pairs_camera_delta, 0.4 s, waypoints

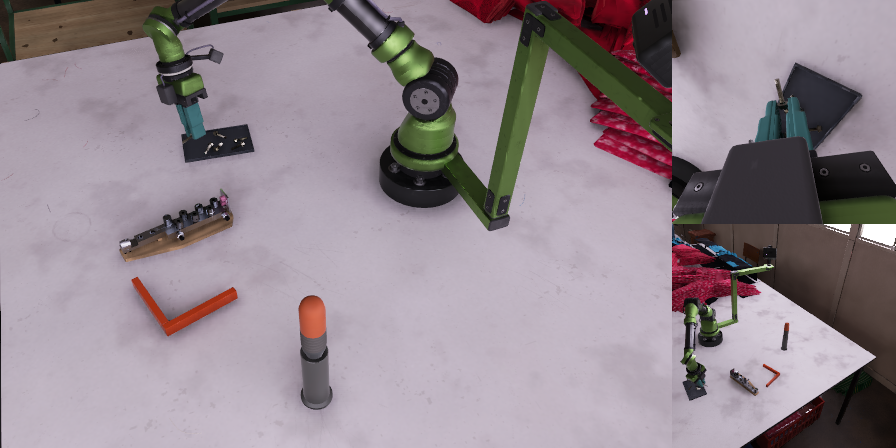R -291 -193 1325, 16 81 56, -71 -30 64, 11. Camera 858, -1 -71 -70

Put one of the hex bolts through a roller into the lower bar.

position x=+11 y=+18 z=-48 rotation rx=-6.8 ry=+27.6 rz=+6.3 grip=-3
